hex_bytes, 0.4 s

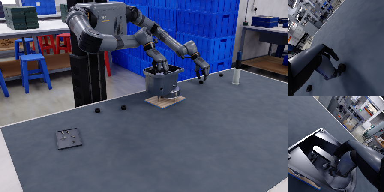R 83 443 1366, 1 100 0, 69 0 -72, 50, tips 17 13 124, 27 80 125, 6 80 125, -13 40 66. L 387 575 1680, 11 99 7, -71 3 70, 15, tips 17 -26 122, 26 -71 124, 6 -44 72, -13 -40 63. Base. Camera 613, 0 39 92, 100 0 0

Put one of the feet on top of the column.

8008008008008008007AB80080080080080080080080080080080080080280B86E800800800B0080085780E8047C88058007FF821800800818800800800
